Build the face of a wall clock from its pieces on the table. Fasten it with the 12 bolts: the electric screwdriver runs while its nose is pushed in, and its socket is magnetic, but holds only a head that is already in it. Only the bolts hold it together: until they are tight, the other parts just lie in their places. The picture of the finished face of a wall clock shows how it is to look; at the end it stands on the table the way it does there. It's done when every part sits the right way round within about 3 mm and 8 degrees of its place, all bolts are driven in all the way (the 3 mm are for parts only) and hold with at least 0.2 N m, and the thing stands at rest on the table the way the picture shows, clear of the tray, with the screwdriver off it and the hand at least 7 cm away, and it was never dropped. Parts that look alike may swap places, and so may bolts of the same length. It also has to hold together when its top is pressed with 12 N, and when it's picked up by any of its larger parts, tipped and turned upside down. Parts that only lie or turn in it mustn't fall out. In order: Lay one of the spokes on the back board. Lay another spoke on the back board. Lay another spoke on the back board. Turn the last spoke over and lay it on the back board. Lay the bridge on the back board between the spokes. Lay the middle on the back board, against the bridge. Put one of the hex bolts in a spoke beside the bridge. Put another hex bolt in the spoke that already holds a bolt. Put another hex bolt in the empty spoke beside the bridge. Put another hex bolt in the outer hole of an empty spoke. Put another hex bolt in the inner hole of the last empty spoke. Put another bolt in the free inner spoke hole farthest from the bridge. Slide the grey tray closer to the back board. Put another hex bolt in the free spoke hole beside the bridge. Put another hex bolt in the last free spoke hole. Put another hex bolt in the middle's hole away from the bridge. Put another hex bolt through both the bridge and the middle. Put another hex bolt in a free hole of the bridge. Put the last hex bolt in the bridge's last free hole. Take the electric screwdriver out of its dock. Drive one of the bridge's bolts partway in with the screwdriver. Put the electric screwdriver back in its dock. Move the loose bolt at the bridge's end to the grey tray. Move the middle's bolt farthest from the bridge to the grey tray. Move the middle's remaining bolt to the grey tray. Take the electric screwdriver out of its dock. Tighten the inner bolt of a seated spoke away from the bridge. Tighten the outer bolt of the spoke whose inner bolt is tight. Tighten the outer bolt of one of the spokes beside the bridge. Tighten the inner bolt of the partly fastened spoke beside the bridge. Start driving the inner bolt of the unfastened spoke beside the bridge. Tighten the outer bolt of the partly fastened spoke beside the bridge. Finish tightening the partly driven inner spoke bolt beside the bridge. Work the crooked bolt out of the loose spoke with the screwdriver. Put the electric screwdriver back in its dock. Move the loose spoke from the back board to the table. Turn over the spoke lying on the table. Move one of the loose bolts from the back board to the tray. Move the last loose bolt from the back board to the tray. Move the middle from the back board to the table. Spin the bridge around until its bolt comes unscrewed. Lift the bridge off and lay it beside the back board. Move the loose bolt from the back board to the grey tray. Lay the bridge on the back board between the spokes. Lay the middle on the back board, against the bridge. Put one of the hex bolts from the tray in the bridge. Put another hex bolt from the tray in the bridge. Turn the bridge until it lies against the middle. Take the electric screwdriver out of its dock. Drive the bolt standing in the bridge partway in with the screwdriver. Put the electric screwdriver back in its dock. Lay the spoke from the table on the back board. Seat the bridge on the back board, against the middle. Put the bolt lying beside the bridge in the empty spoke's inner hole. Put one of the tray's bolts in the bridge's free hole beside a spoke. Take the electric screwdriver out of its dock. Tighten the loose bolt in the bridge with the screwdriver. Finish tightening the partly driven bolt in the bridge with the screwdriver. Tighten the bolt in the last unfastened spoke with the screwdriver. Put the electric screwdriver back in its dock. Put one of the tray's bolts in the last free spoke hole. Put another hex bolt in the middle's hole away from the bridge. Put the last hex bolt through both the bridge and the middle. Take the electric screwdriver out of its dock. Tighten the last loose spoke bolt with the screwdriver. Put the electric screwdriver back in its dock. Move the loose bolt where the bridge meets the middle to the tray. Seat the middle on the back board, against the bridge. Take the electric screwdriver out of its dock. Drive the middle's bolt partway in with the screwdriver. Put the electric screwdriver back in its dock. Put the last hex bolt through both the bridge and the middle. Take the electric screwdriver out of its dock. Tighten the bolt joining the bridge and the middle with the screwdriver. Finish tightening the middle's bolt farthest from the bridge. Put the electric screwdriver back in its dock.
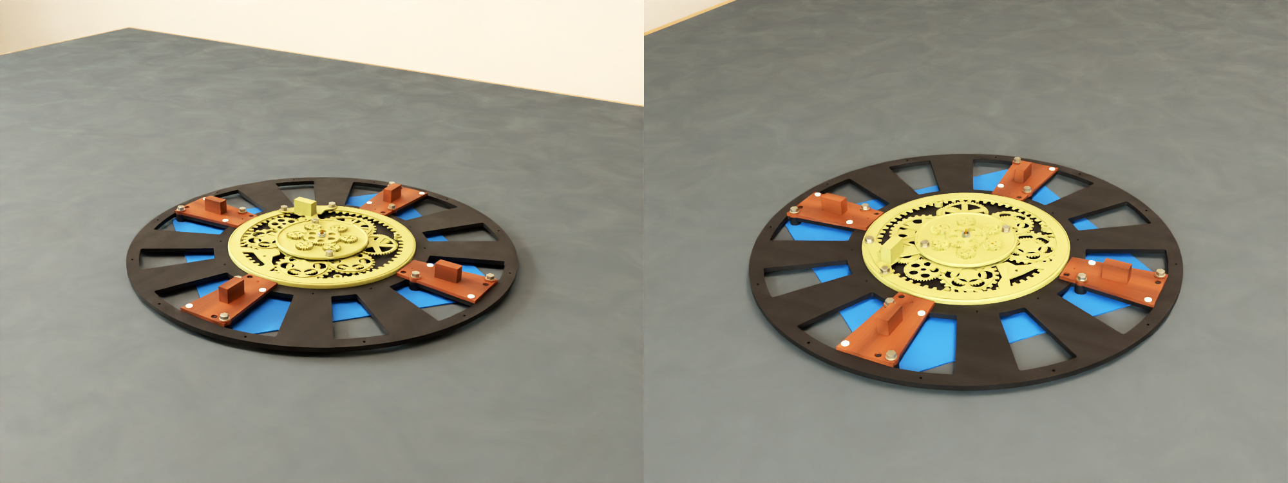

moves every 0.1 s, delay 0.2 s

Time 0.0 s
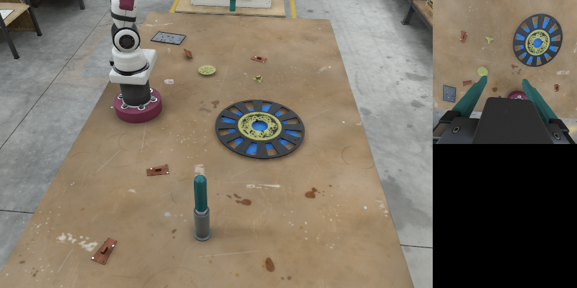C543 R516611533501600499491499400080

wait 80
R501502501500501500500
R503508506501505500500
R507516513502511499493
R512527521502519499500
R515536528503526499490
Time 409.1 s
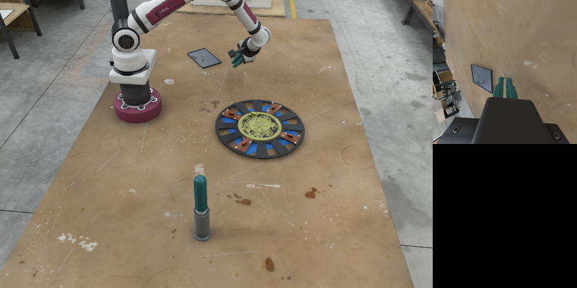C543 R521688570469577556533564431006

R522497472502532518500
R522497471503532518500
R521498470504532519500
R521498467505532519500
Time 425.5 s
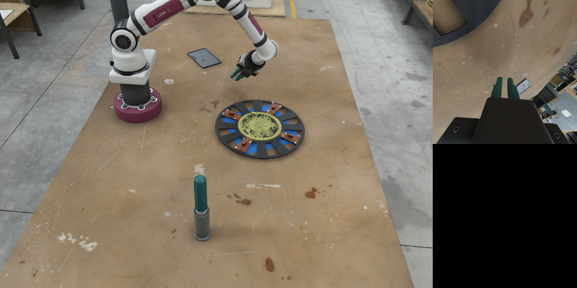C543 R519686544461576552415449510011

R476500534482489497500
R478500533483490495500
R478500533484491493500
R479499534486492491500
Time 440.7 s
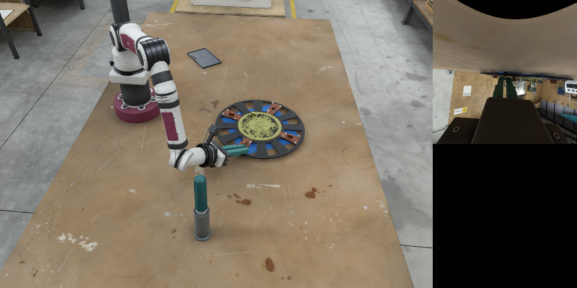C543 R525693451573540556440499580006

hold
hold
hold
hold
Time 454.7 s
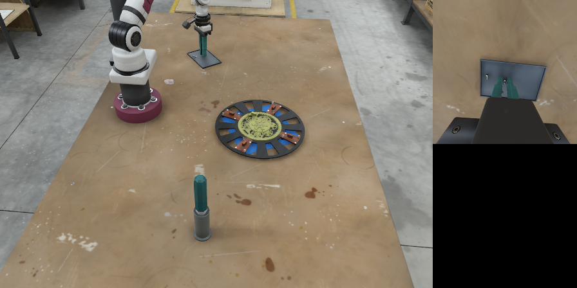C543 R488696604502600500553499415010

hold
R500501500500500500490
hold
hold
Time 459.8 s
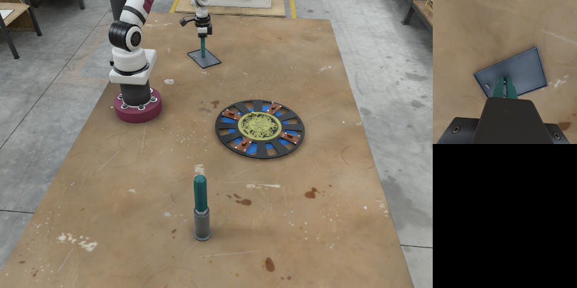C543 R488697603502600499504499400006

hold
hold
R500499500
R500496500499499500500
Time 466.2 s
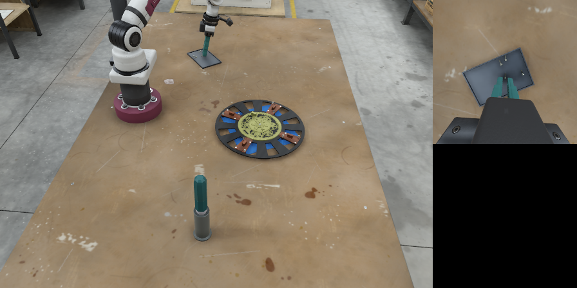C543 R489695605480598499495500600010

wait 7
R500501500
R500503500
hold
R500501500500500500490
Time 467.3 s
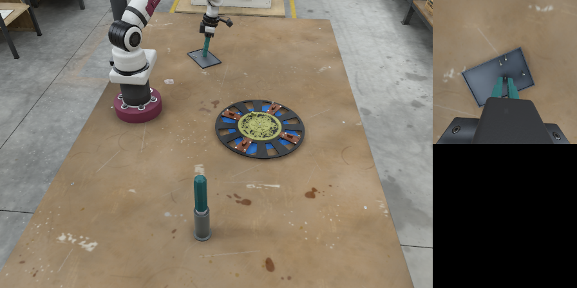C543 R489696605480598500495499600010

hold
hold
hold
hold
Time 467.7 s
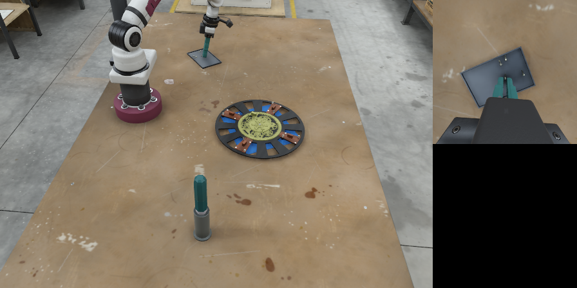C543 R489696605480598500495499600007

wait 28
R500499500
R500495500
R501489497499501500500
R505484489496503500500
R509483479493507499500
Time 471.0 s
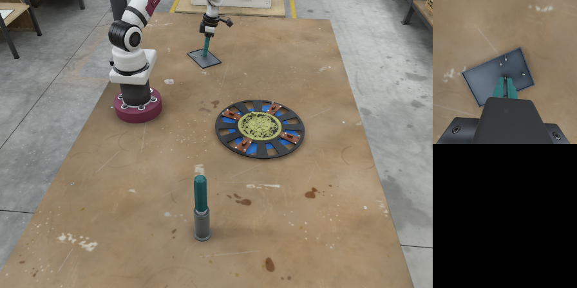C543 R489696605480598500495499600006

R514488464488512498500
R519494451484515497500
R522498445482517495500
R522500444482517494500
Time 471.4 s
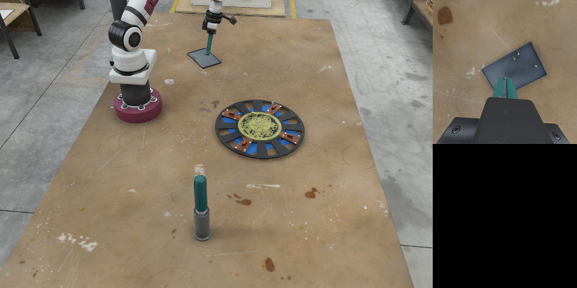C543 R494689594482598491509511599006

R521499443482517493500
R521497443481517492500
R522497444481517491500
R522497444482517490500
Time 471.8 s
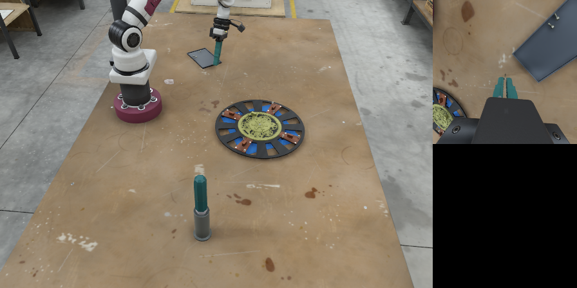C543 R503689571485595472534531589006

R521498444482516489500
R521498444482515488500
R521498445483515487500
R520498445483514486500
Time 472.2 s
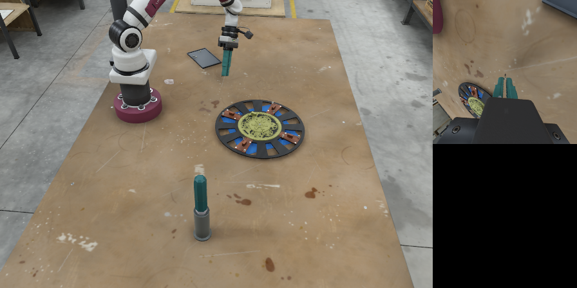C543 R512688548489588453559544568006

R521497445483513485500
R522496445483513485500
R521496445483513484500
R520496445483512483500
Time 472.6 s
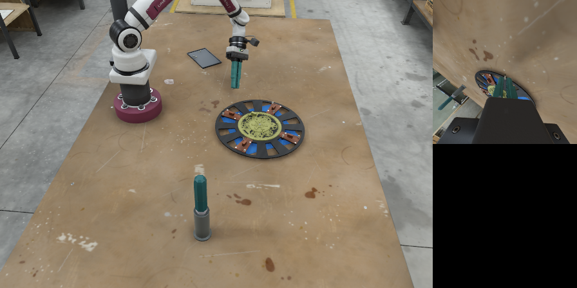C543 R522687525494577436579542544006

R521496445484511483500
R522496446484510482500
R522496446484509481500
R522497447485508481500
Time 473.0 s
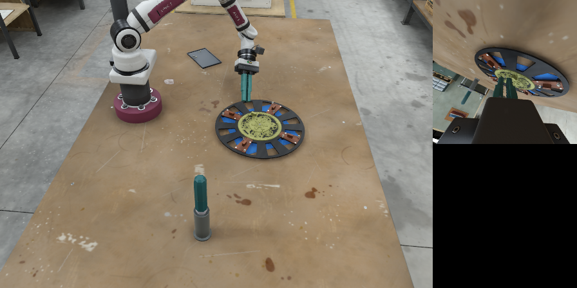C543 R531686503497562422594529520006

R521498450486507482500
R519500455487506483500
R513506469491503488500
R507512483494501493500
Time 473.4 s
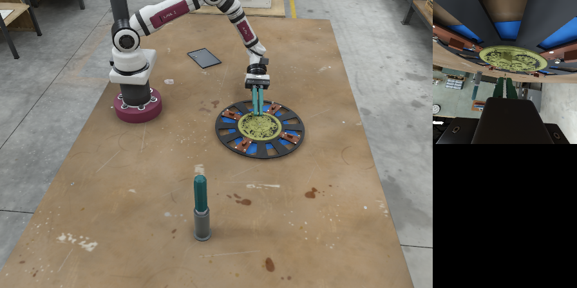C543 R540685481501546411600506504006

R502512493
R501509498
hold
hold
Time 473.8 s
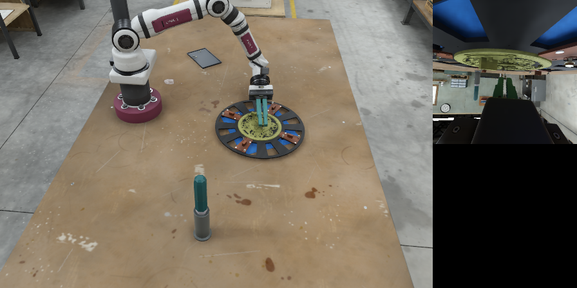C543 R543689475503539408600497502006

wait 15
R500501500
R500502500501502499500
R500504501501503499500
R500504501
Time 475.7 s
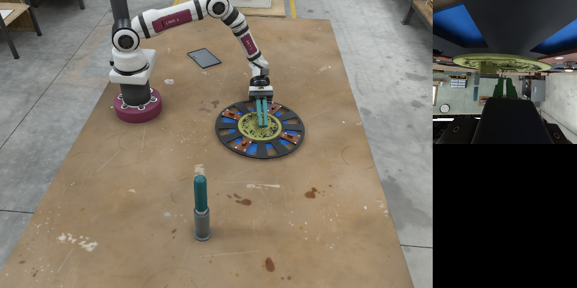C543 R543689475503540408600497502006

hold
hold
hold
hold
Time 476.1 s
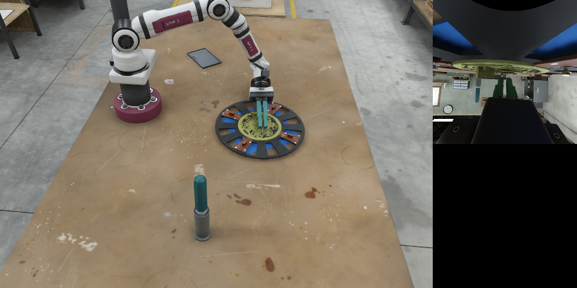C543 R543691475501540408600496499006

hold
hold
hold
hold
R500499500
R500499500499500500500
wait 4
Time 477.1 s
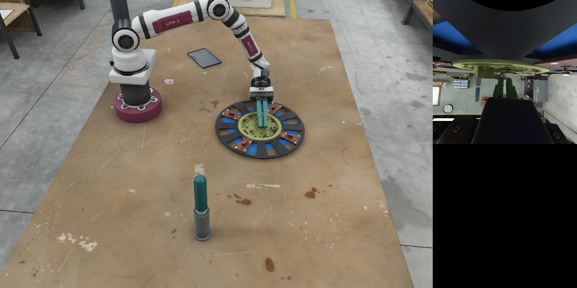C543 R543690475501540408600496499006

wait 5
R500501500
R500503500
R500504500
R500503500
R500503500
hold
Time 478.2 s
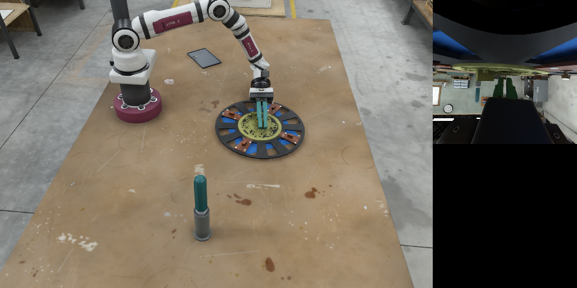C543 R543691475501539408600496499006

R500502500
hold
hold
hold
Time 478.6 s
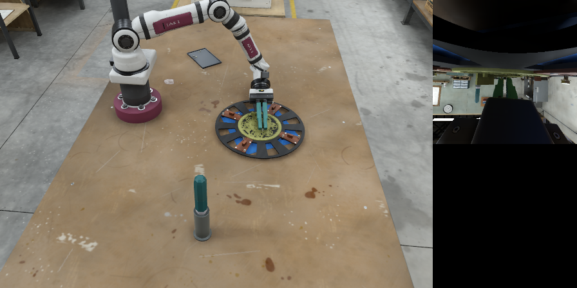C543 R543692475501539408600496499006

hold
hold
hold
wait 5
R500501500500500500509
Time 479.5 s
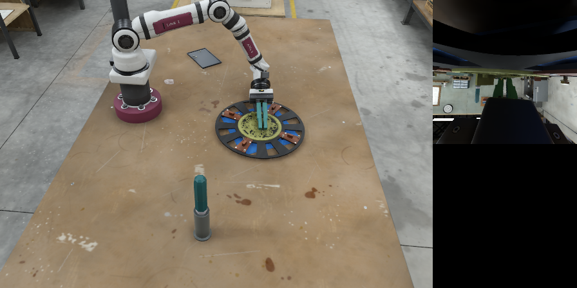C543 R543692475501539408600496499006

hold
R500500500
hold
R500500500501500500514
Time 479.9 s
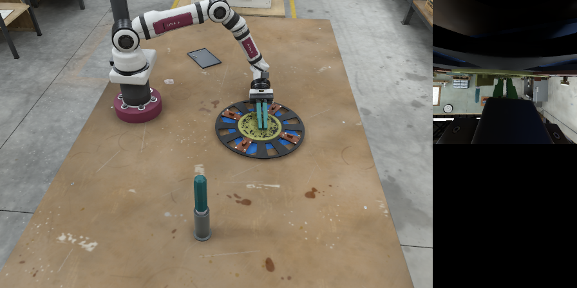C543 R543692475501539408600496499007

R500500500500500500504
R500500500500500500497
hold
R500500500500500500497
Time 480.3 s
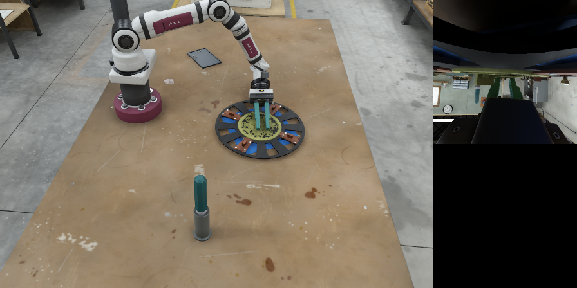C543 R543692475501540408600496499021

R500500500500500500497
R500499500
R500497500
R500494500500500500497
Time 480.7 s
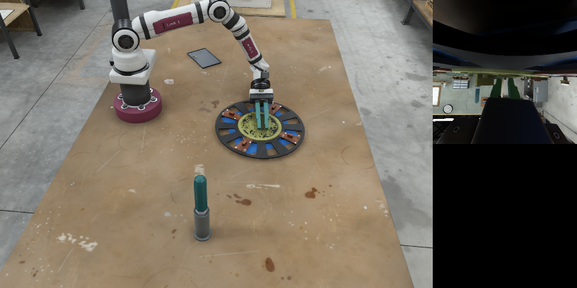C543 R543692475501540408600496499009

R500491500
R500490500
R500491500
R500493500
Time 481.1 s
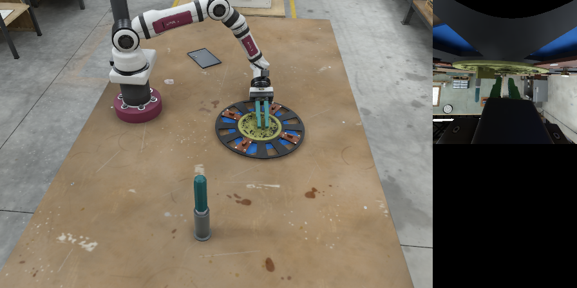C543 R543691475501540408600496500014

hold
R500498500500501500515
hold
hold
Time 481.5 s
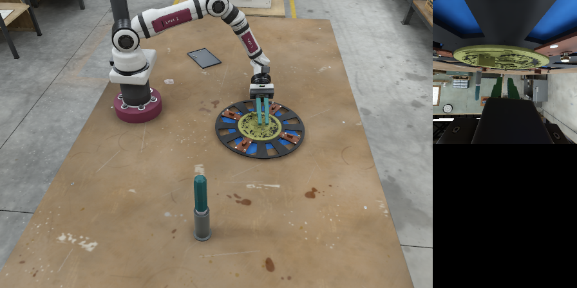C543 R543687475501540408600496500011

hold
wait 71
R499499501
R497496504501499502500
R494492512503497505500
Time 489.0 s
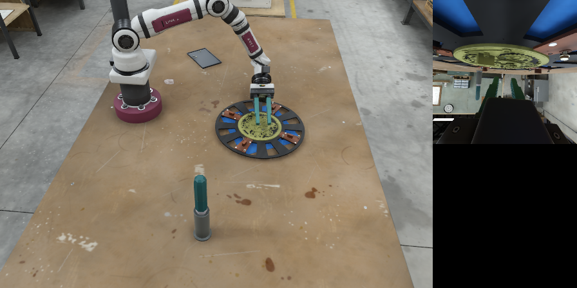C543 R543687475500540408600496499026

R488489525507495509500
R481487537511494514500
R477486545513492517500
R475487548513490517500
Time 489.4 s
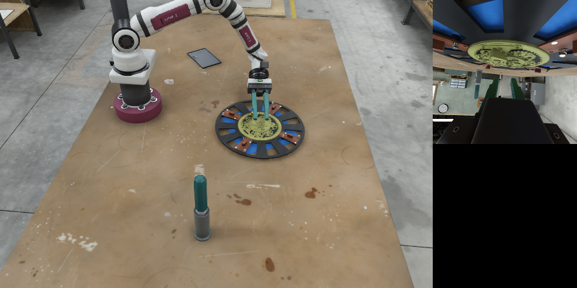C543 R540684480501544410600503503026

R475489549514489517500
R475490548514489518497
R474492548514488517496
R473493549514487516509
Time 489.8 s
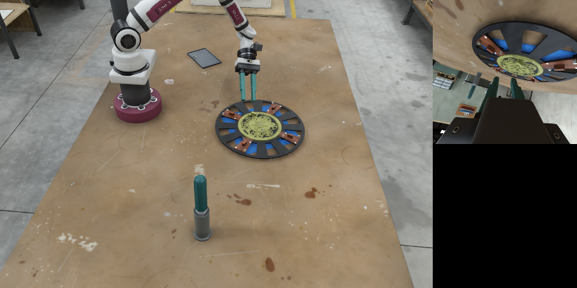C543 R530679500502560420595524520026

R473496551515486516497
R473498552515485516500
R474500553515485515500
R474501552515484513497
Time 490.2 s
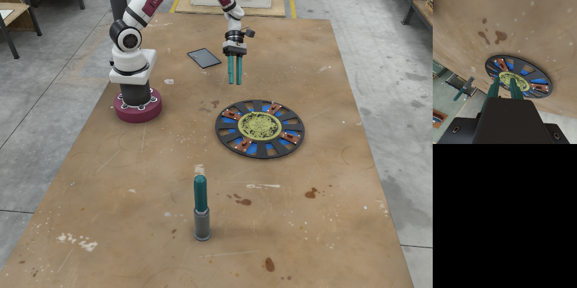C543 R518676520501574433581539544025

R473503551515483512500
R472504551515482512497
R472506552515482511500
R472508553515481510500
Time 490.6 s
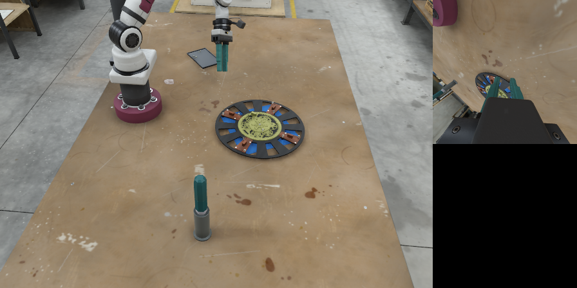C543 R507676541500586448559541569022

R473510554515481509509
R473512554516480508500
R474514554516480507500
R474514553515480506497
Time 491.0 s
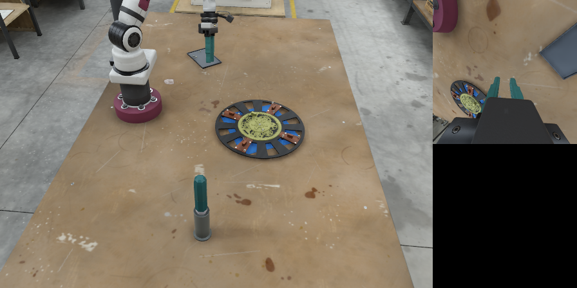C543 R495679563500594465532533589022

R474514553515480505496
R475513551515480503509
R477515546514482502497
R481516538512485502500
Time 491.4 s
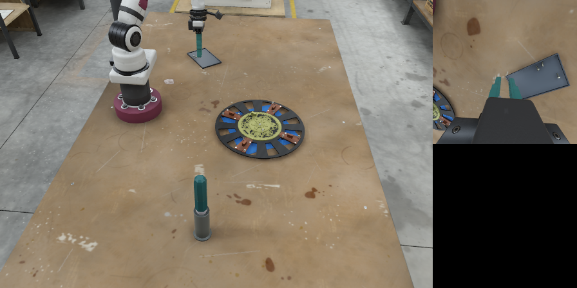C543 R483684584499599484502516599017

R489514525508491501500
R495510513505496501497
R498506505
hold
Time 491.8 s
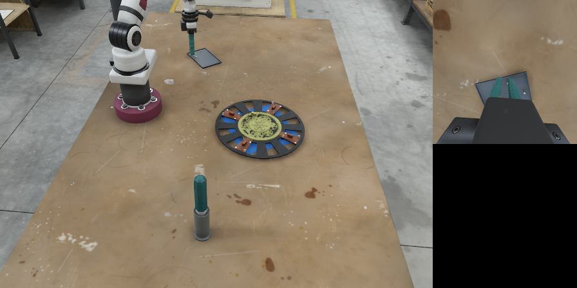C543 R475690599499600498481502598014

hold
hold
hold
hold
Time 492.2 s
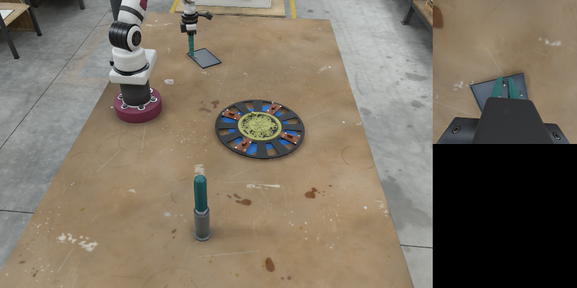C543 R474692600498600500480500598011

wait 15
R501500500500499500500
R503500501
R506501501
R508502501500499499500
R509503501
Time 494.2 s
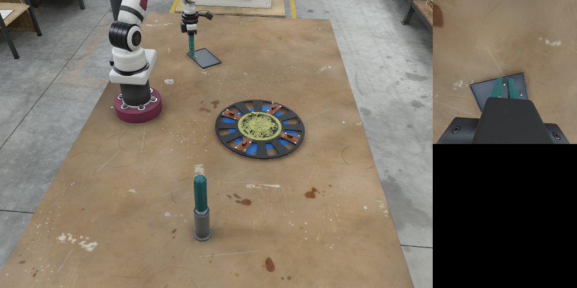C543 R475692600498600500479500598011

R509504502500499500500
R508505502500499500500
R506506501
R504506501
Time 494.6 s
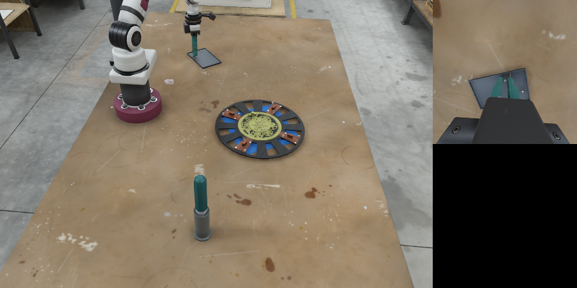C543 R479693601498600500478500598011

R503506500
R501506500
R500505500
R500504500
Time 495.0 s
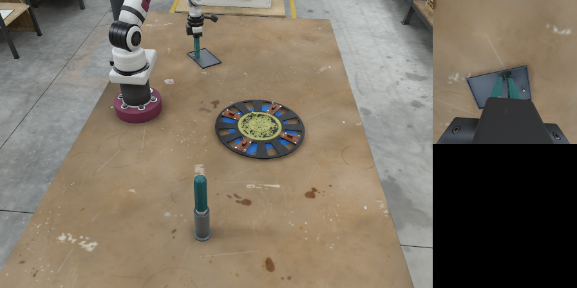C543 R480695601498600500478500597011

hold
R500501500500500500489
hold
hold
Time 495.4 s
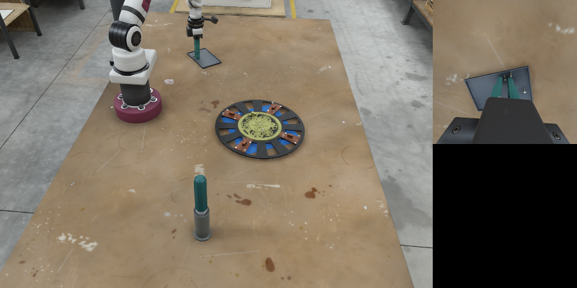C543 R481697601498600500478500597011

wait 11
R500500499
R500497499
R501494500500501500500
R505493500500505500500
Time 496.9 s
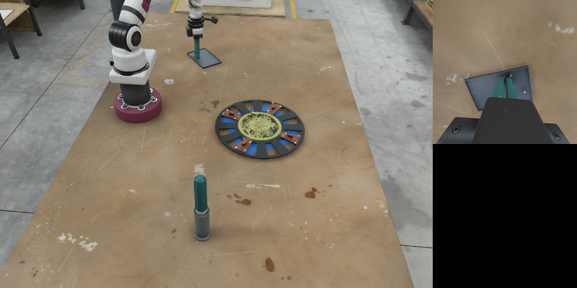C543 R481697601498600500478500597006

R508494499500510500500
R510497498500513500500
R511501498500513500500
R508505499500509499500
